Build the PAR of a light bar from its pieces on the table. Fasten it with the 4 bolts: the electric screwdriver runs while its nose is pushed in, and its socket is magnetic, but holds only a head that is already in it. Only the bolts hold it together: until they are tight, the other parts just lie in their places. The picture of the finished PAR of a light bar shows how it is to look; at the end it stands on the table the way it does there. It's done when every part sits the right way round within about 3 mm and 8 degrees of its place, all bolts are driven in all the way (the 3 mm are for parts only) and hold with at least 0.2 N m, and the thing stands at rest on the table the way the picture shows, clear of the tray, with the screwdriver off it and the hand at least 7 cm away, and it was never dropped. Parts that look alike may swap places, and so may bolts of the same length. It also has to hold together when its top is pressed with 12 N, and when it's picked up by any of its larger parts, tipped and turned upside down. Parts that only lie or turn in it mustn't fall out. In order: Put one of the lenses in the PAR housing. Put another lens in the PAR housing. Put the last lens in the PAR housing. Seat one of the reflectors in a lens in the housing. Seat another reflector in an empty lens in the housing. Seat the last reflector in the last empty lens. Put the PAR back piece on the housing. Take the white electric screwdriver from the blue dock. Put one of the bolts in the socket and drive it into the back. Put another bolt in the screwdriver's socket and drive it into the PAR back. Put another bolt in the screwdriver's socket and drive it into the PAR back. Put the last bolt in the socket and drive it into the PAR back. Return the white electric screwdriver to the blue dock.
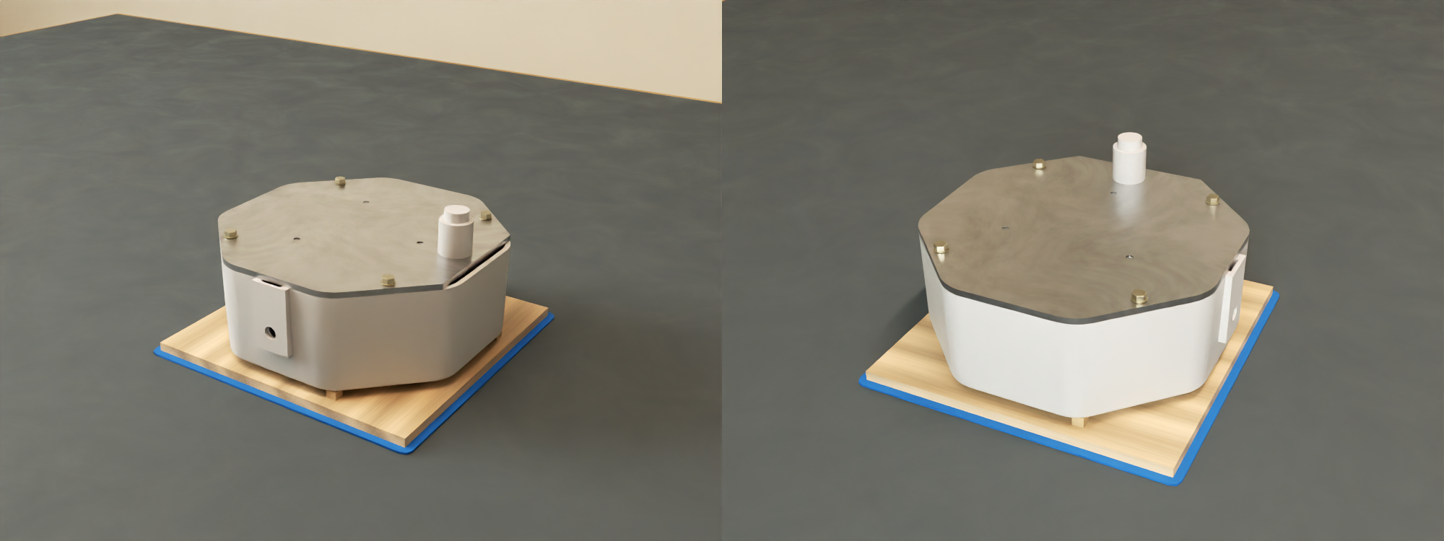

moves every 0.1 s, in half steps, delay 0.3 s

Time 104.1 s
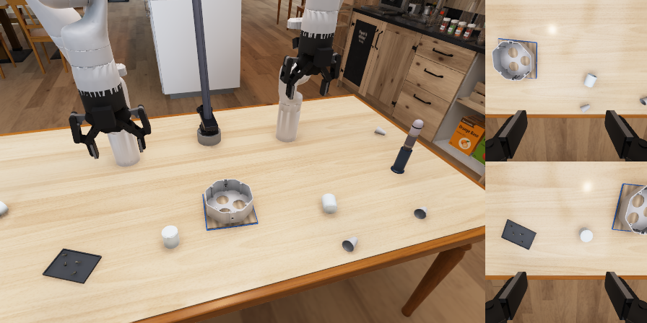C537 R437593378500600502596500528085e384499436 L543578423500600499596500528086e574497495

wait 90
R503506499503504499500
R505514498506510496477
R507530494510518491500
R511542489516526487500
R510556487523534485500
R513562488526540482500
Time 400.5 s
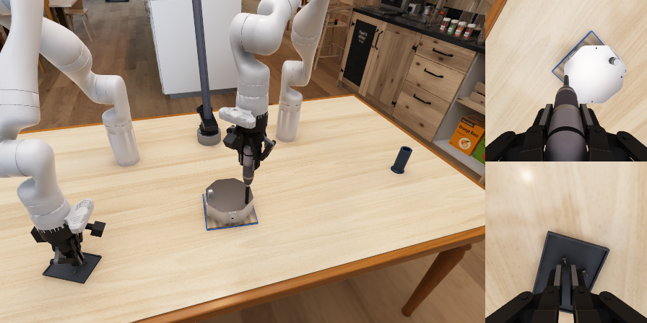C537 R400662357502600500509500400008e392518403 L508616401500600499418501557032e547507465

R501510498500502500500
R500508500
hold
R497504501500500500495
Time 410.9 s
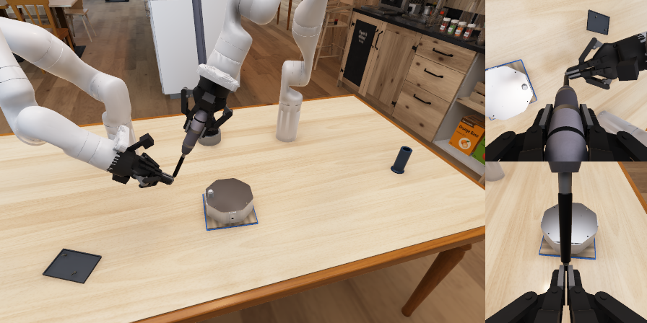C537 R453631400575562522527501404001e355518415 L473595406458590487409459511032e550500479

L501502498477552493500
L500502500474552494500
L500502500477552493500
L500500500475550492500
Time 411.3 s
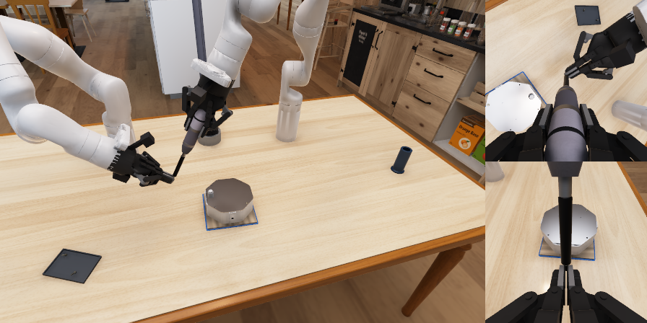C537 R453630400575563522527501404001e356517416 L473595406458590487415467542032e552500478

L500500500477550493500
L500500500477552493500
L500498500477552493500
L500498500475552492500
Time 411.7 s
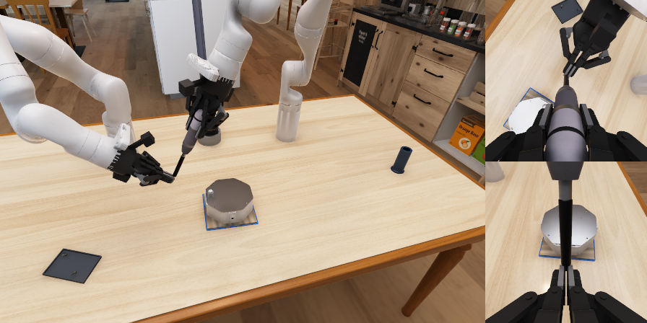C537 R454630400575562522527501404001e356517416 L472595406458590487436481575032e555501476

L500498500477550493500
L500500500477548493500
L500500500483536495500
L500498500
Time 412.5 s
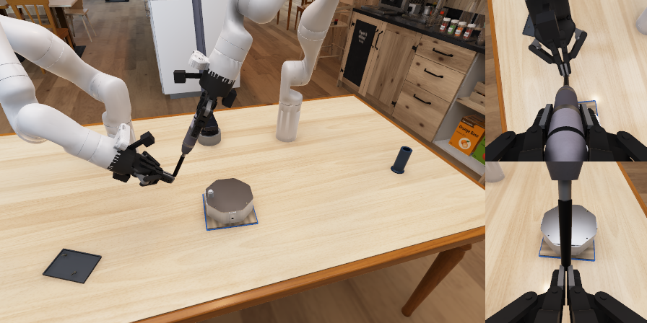C537 R454629400575562522527501404001e356517416 L472595407458590486492512599032e560503473

L500500500503494499500
L502500501
hold
hold
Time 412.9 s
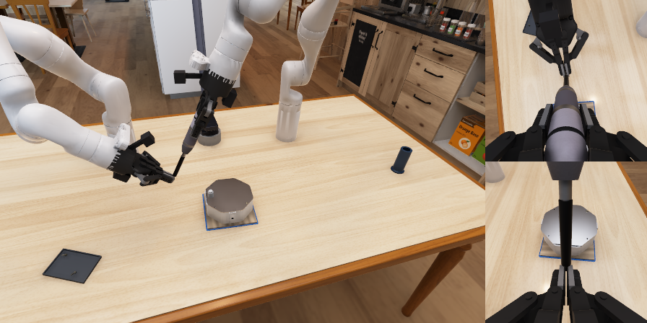C537 R454629400575562522527501404001e356517416 L472594406458590487489509599032e560503473

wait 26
R500500500500500500509
hold
hold
hold
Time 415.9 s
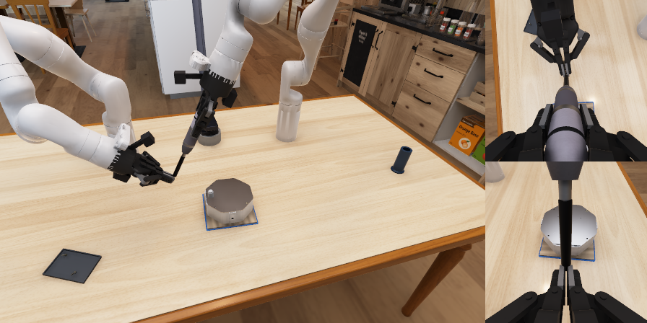C537 R454630400575562522527501404001e356517416 L472595406458590486487509599032e560503473

R496496499 L500494500
R490492498 L504488501499500502500
R477484493499500502500 L509484506501500498500
R464478488499498504500 L514488514504500491500
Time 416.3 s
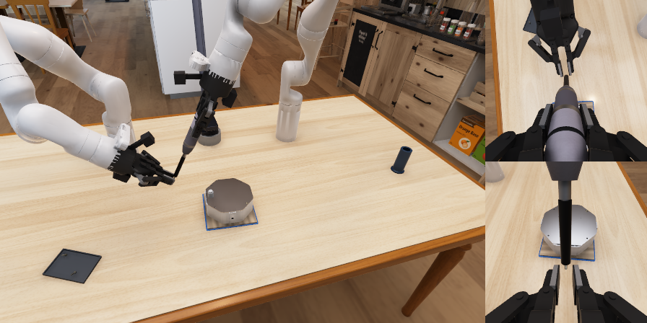C537 R454630400575562522527501404015e356517416 L472595407458590487487509599032e559503473

R449484471494498509505 L518506524507500477500
R440500457490494515500 L520528536510500463500
R432518443486492525500 L517544543513500456500
R429534435483490532500 L515550543513500456500
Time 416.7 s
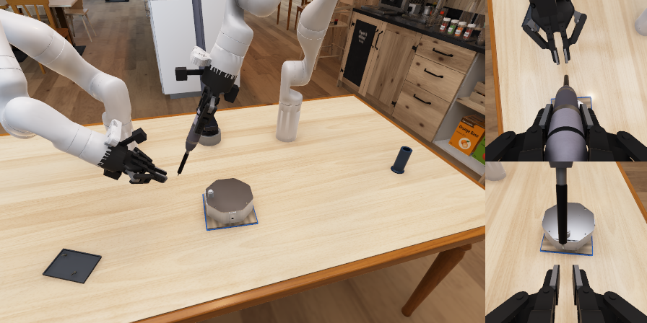C537 R448626398574564522528500404015e356514420 L475593408462592488487508599032e559502474

R425542429482488536500 L512550535510500463500
R423546427481488538500 L509546525506500474500
R422546426482488540500 L507542516503500486500
R422542426482486540500 L503534508502500494500
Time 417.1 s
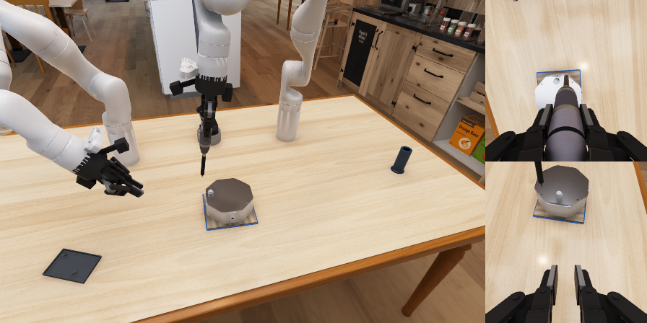C537 R434630386560578517533495406020e360511423 L478602417491600497489502599032e547504470

R421540424482486540500 L499526502
R424542425485486539500 L497514501
R433544431485486537500 L498508499
R440544440486488535500
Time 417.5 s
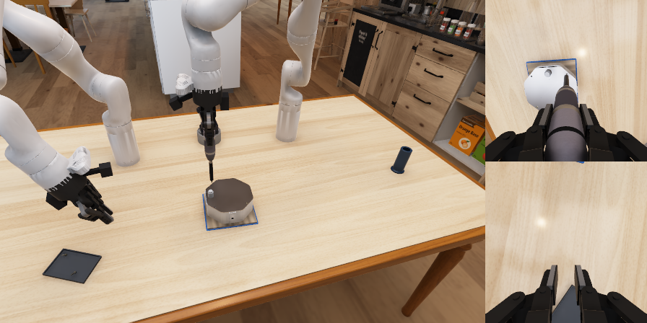C537 R417639371536593511543494410020e368511419 L480610420500600499489501599032e541507466

R451544450488490530500
R460546460493492523500
R472550472495494517500
R486556482
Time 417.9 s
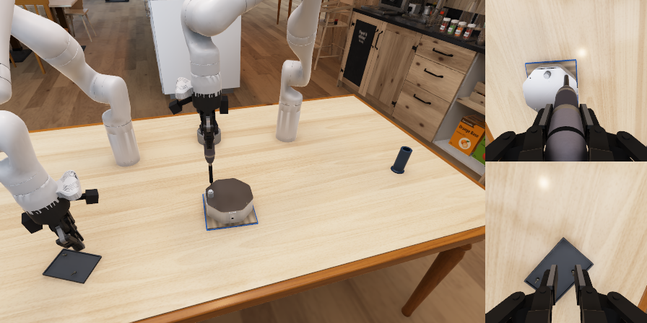C537 R403648357512599504552497415020e376513411 L479612419500600499489501599032e540508465

R497548492498498506500
R499536497
R503518497497498501500
hold
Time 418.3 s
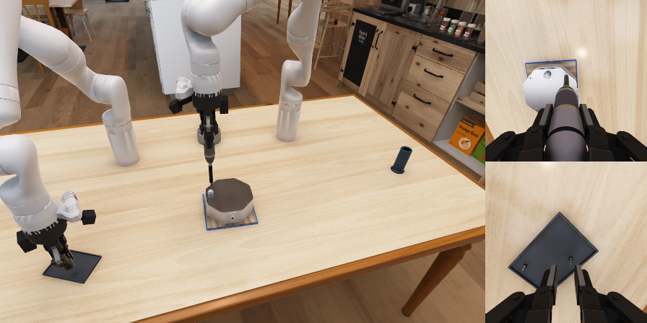C537 R398658352502600502555500416020e381518404 L479612419500600499489501599032e540508465

hold
hold
hold
hold
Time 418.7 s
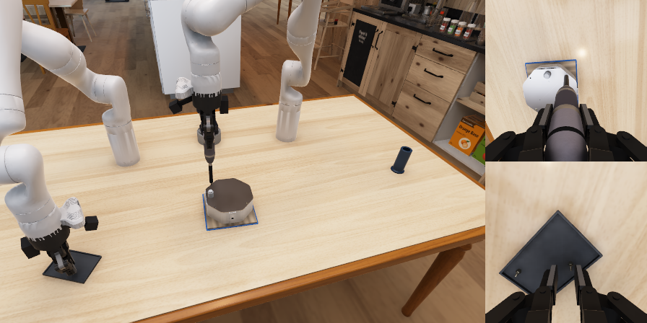C537 R398661352501600501555500417020e382521401 L479612419500600499489501599032e540508465

hold
hold
hold
hold
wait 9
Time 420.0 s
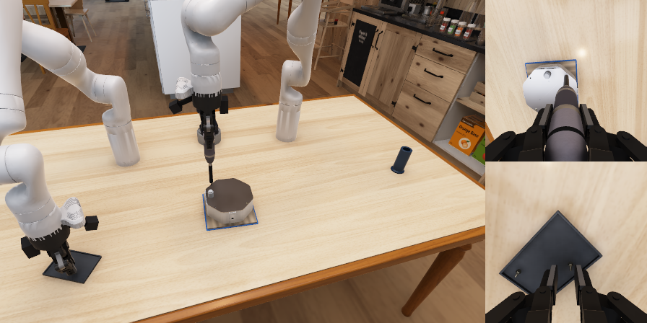C537 R398661352501600501555500417020e382521401 L479612419500600499489501599032e540508465

hold
hold
hold
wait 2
L502500501
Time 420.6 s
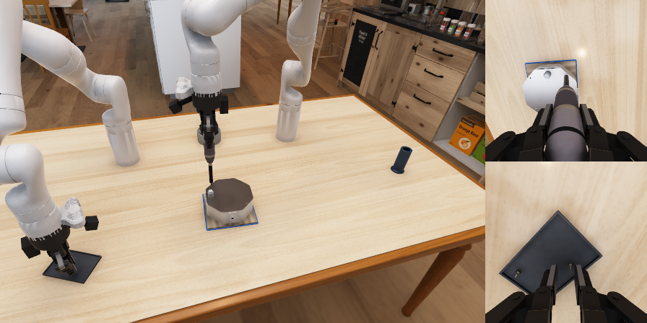C537 R398661352501600501555500417020e382521401 L479612419500600499489501599032e540508465

L502502501
L502504501
L500504500
L499504502
L499504502
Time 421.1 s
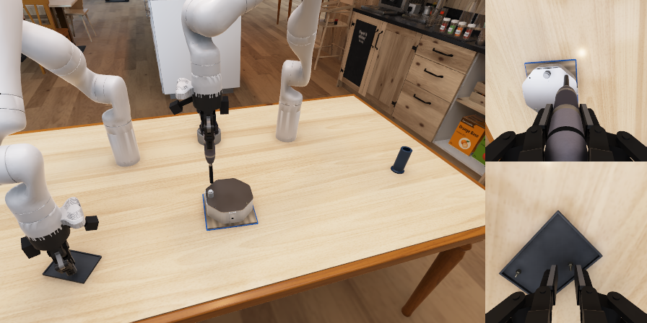C537 R398661352501600501555500417020e382521401 L480613420500600499489501599032e540508465

hold
hold
hold
hold
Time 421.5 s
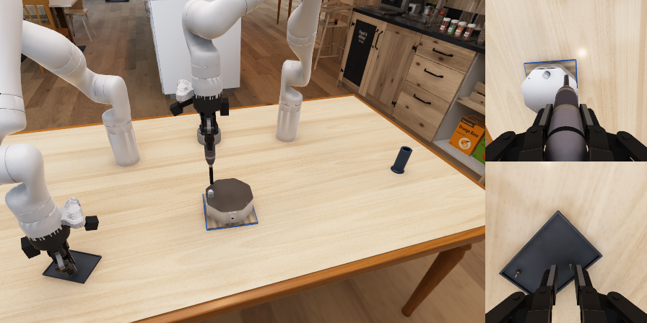C537 R398661352501600501555500417020e382521401 L480614420500600499489501599032e540508465

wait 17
L500500500
hold
L500502500
L500504500
L500504500
L500502500
L502502501
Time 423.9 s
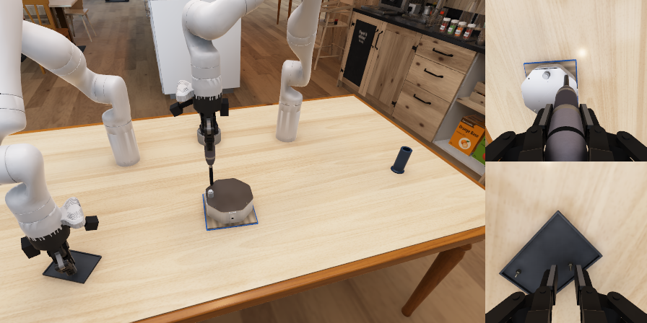C537 R398661352501600501555500417020e382521401 L479614420500600499489501599032e540508465

hold
hold
L500502500
hold
hold
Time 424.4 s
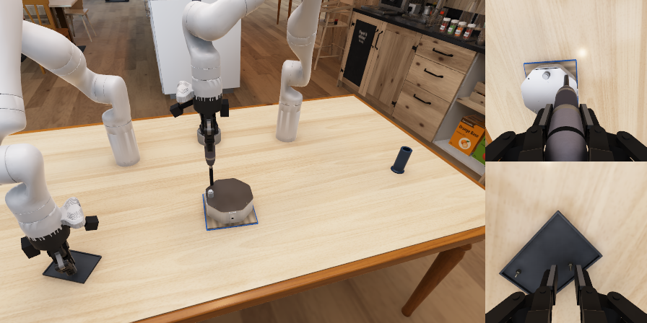C537 R398661352501600501555500417020e382521401 L480615420500600499489501599032e540508465

hold
hold
hold
hold
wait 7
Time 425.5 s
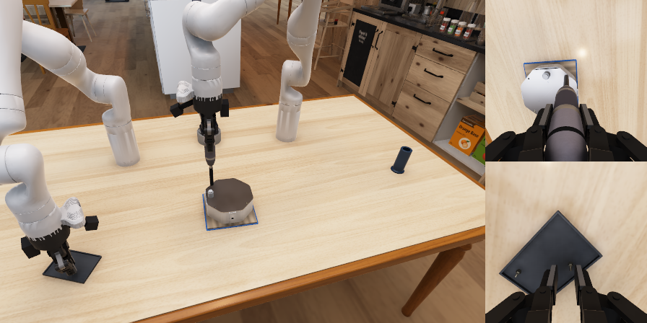C537 R398661352501600501555500417020e382521401 L480615420500600499489501599032e540508465

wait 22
R500502500
R500506500 L500500500
R501510498
R500512500 L501504498
R499510502 L499506497
R495506507 L498510499
R494500509 L498510499
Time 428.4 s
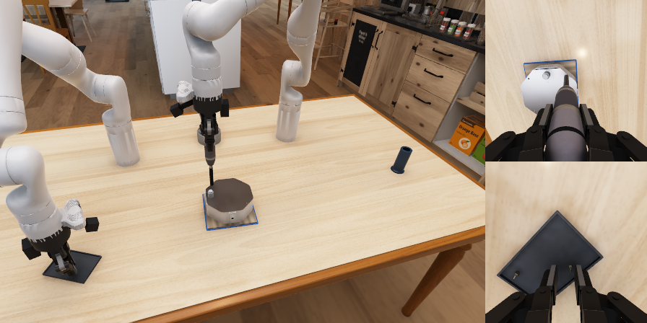C537 R398663352501600501555500417020e382521400 L480615420500600499489501599032e540508465

R492498510 L500510500
R491500512 L500510500
R492500514
R492496514 L502508501
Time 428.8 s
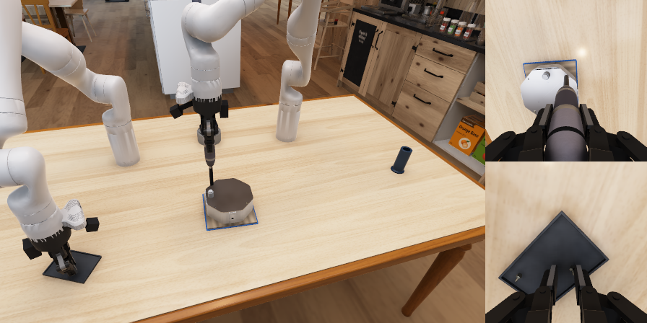C537 R397664353501600501555500417020e382522400 L479615420500600499489501599032e540508464

R494490509
R495484502
R500482500 L499510502
R500486500
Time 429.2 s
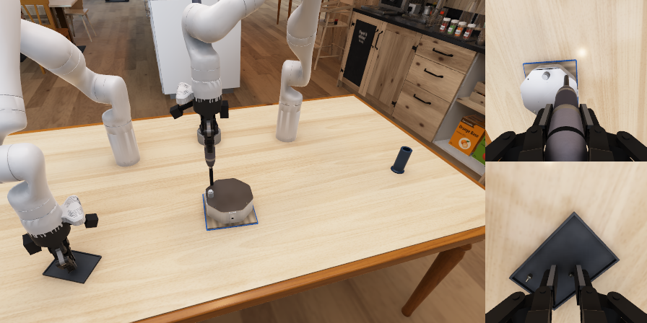C537 R395663356501600501555500417020e381520402 L480616420500600499489501599032e540508464

hold
L502508501
hold
hold
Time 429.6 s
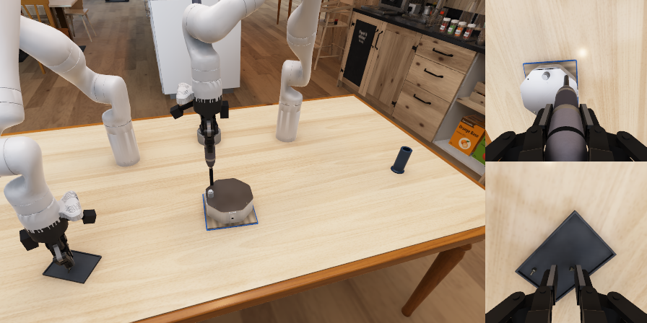C537 R395660356501600501555500417020e381518404 L479616420500600499489501599032e540508465

L500508500
hold
hold
hold
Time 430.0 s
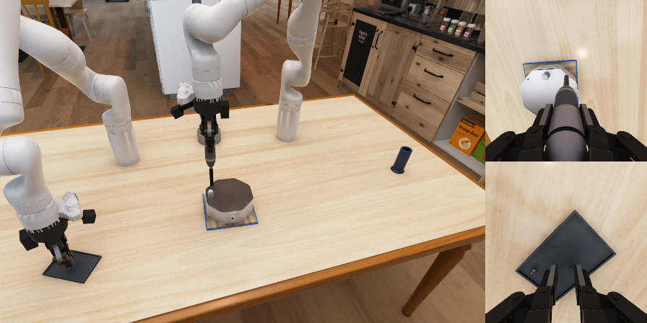C537 R395660356501600501555500417020e381518404 L480616420500600499489501599032e540508465

L500508500
hold
hold
L500508500
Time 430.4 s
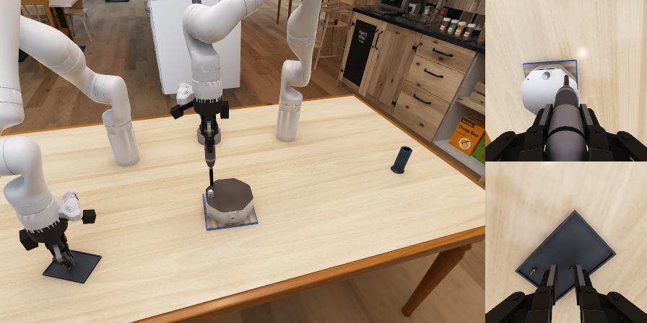C537 R395660356501600501555500417020e381518404 L480616420500600499489501599032e540508465

hold
hold
L500508500
L499510502
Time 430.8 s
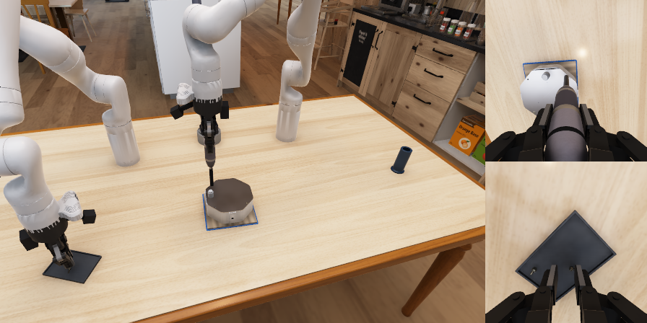C537 R395660356501600501555500417020e381518404 L480616420500600499489501599032e540508465

hold
hold
L500508500
hold
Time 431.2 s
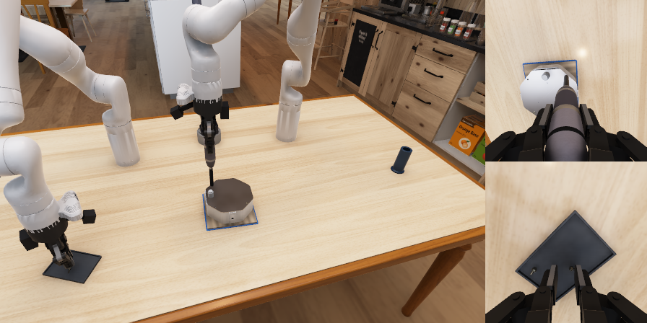C537 R395660356501600501555500417020e381518404 L480616420500600499489501599032e540508464

hold
hold
hold
hold
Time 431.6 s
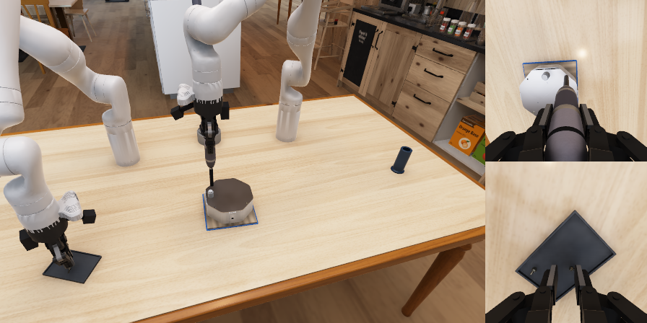C537 R395660356501600501555500417020e381518404 L480616420500600499488501599032e540508465

hold
hold
hold
hold
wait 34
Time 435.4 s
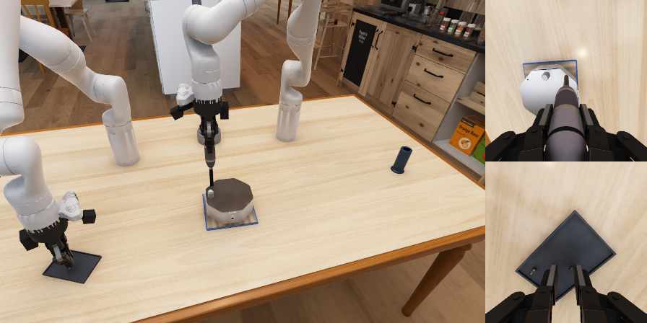C537 R395660356501600501555500417020e381518404 L480616420500600499489501599032e540508464

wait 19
R500498500
R499490502
R500478500
R500464500500498500500
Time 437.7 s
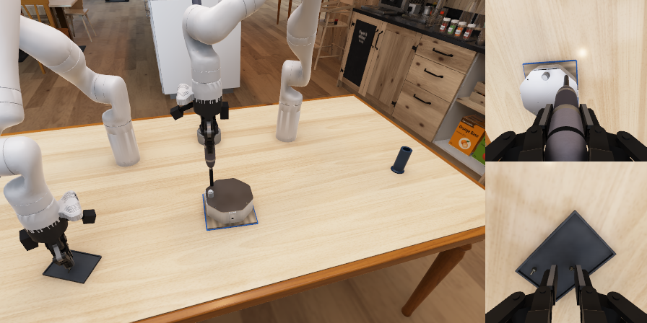C537 R395660356501600501555500417020e381518404 L480616420500600499489501599032e540508464

R500458500498494499500
R500456500496488499500
R499462502496478500489
R499474497491468501500
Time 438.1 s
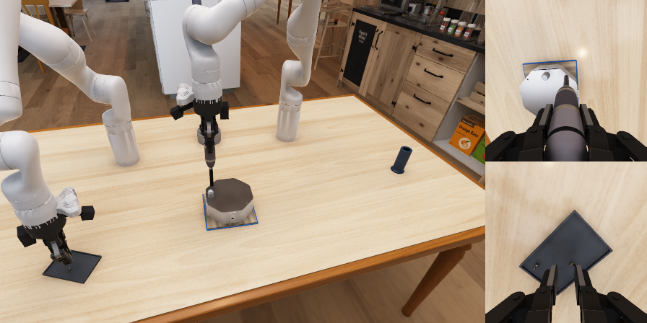C537 R395656356501600501556500417020e380516406 L480617420500600499489501599032e540508464

R500488496488458502500e493486523
R500498496486452503500
R501500496484448502500
R499504497483448504500
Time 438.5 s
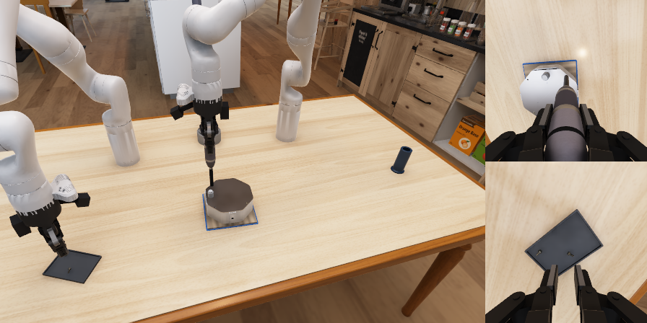C537 R395648356502600497568497426012e378512413 L480617420500600499489501599032e540508464

R501504498483448506500
R501504498484448509500
R499506497484450509500
R502512494486454509500
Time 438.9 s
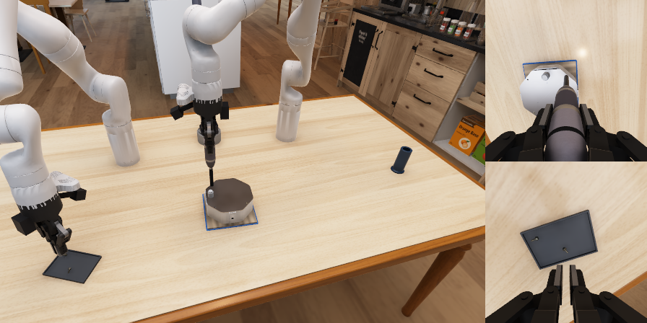C537 R395648355502599487589492456008e375510417 L480617420500600499489501599032e540508464

R502520494487462510500
R503528493490470509500
R502536494493480506500
R501544492495488502500
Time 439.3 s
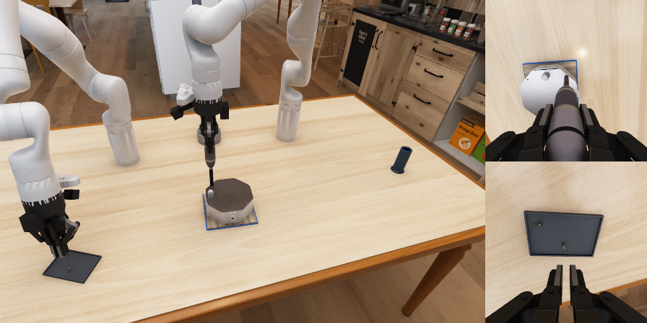C537 R396650355503597476599495491008e374509419 L480617420500600499489501599032e540508464

R500544494497494501500
R498532495
R500518496
hold
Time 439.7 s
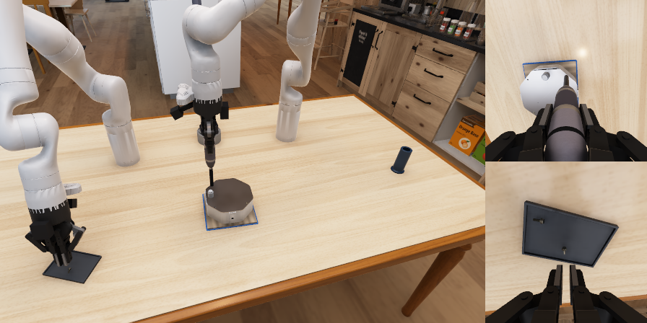C537 R396657353503596472600499508008e377512413 L479616420500600499489501599032e540508464

R498502499
hold
hold
hold
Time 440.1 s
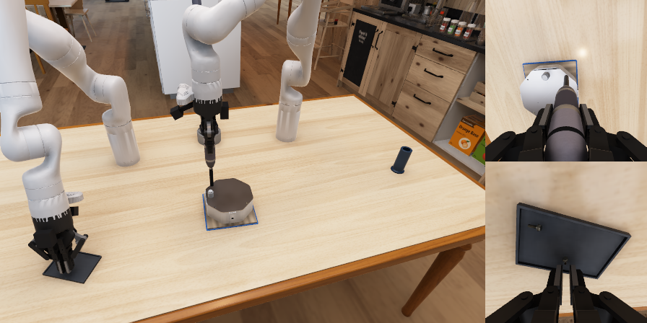C537 R396662352503596471600500509008e380514409 L480616420500600499489501599032e540508464

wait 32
R501502498
R501504498
R501508498
R500510496500498500500
R501510496
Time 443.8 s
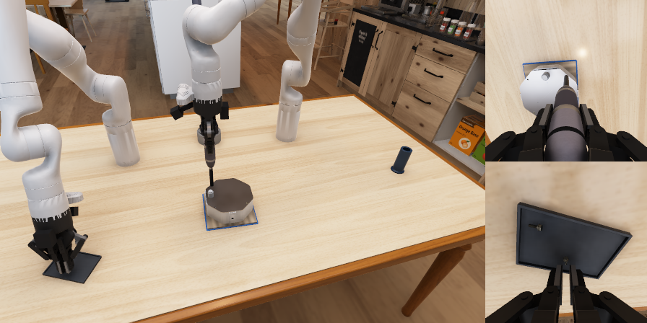C537 R396662352503596471600500509008e381514409 L480616420500600499489501599032e540508464

R501508496
R501506498
R498504499
R498504499500500500495
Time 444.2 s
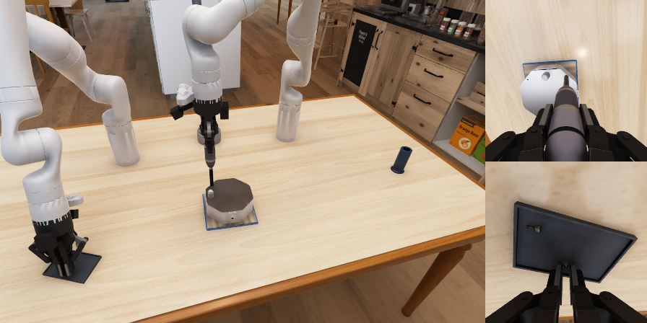C537 R396664352503596471600500510008e381516407 L480616420500600499489501599032e540508464

hold
hold
hold
hold
hold
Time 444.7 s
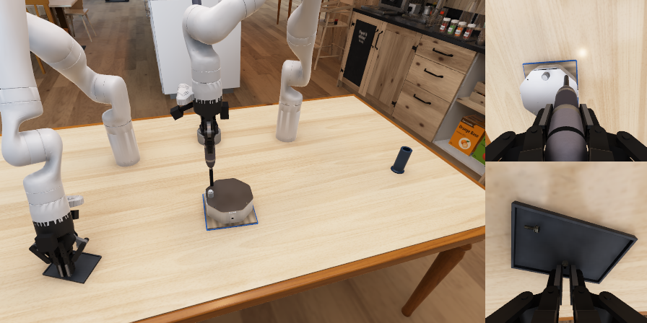C537 R396664351503596471599500510002e381516407 L480616420500600499489501599032e540508464

hold
hold
hold
hold
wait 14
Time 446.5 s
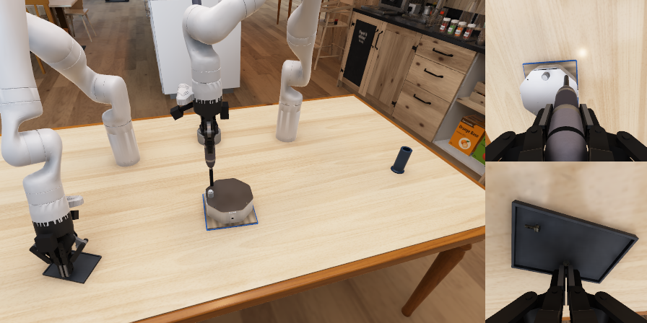C537 R396664351503596471599500510001e381516407 L480616420500600499489501599032e540508464

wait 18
R499502502
R499496502 L502506501
R501484503 L502502501
R506466502501504498500 L502496501
R519456505507508494500 L500490500
R541458512515514489500 L500482500
R564460517523520481500e453504511 L501470496
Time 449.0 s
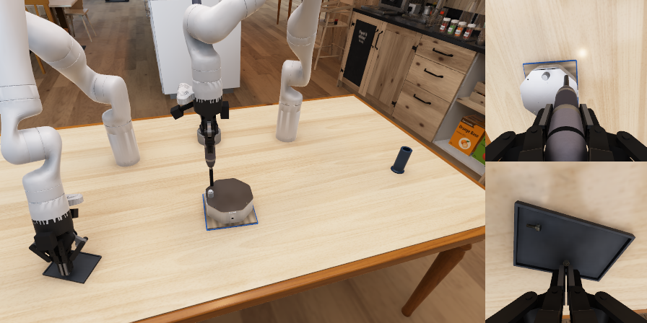C537 R396662352503596471600500510001e381515408 L480616420500600499489501599032e540508465

R587466524528526477500 L504454489500504500500
R602470530534530475500 L506452474497510503500
R610472531538530474500 L509454454493520508500
R611472529540530475500 L511458433487530512500e542504486
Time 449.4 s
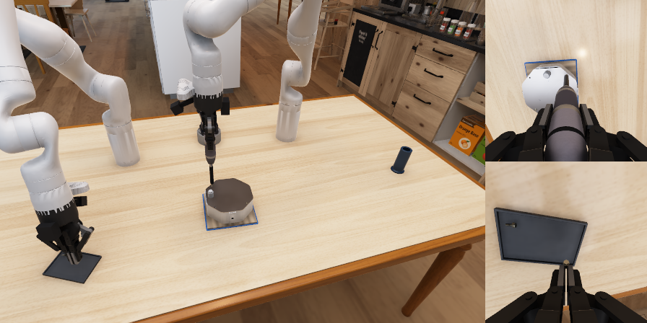C537 R406653354509598481599490497001e372513413 L480612419500600499489501599032e541507466

R610474532541532478500 L514462411484538513500e559518465
R610474537542532480500 L512462399482542514500e567528451
R606474535543530485500 L512464399480542513500
R605472533543528485500 L509470411478538513500
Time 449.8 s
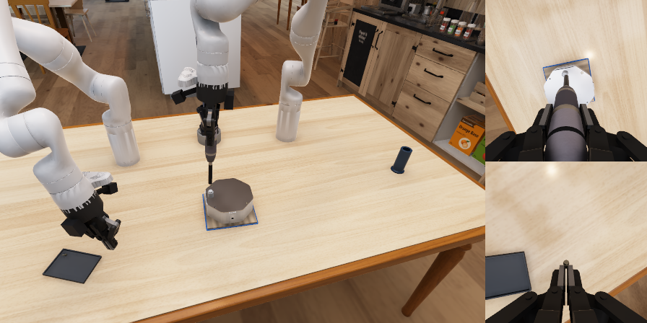C537 R428647360524597502593478471001e371517408 L482603409493600493506508600032e546507465

R604474530544528487500 L507478434484528509500
R602476530546528488500 L507486455490518505500
R600474529545528490500 L504492478495508502500
R591474525542524493500 L501496492
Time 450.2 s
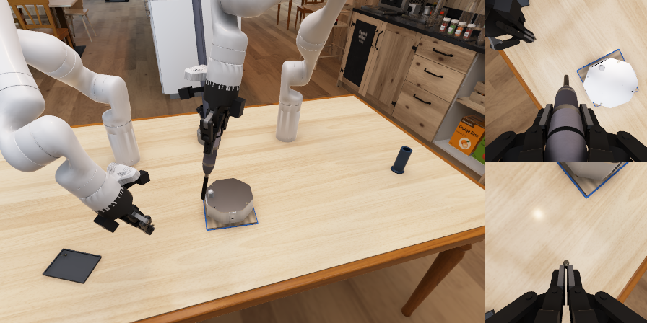C537 R449641367537590524582481445001e375523400 L484597390481597483533523592032e557512457

R572480520532516495500
R545490511520510497500
R522498504510506497500
hold
